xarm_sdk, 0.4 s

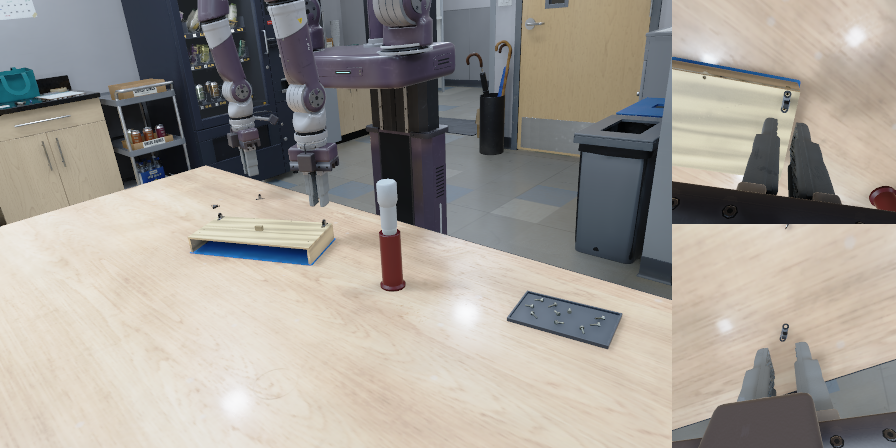R 275 -220 91, -1 0 -100, -21 -98 0, 22. L 357 176 108, 0 0 -100, -42 91 0, 14. Base. Camera 1014 999 487, -60 -70 -39, -73 68 -10
right.set_servo_cartesian([274.5, -220.3, 91.3, -180.0, 0.3, -12.1])
right.set_gripper_position(200)
left.set_servo_cartesian([356.9, 176.1, 107.7, 179.8, -0.2, -155.0])
left.set_gripper_position(128)
base.move(0.0, 0.0, 0.0)

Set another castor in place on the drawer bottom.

right.set_servo_cartesian([272.2, -220.7, 59.0, -180.1, 0.6, -28.8])
right.set_gripper_position(155)
left.set_servo_cartesian([357.1, 175.9, 107.6, 179.9, -0.2, -155.0])
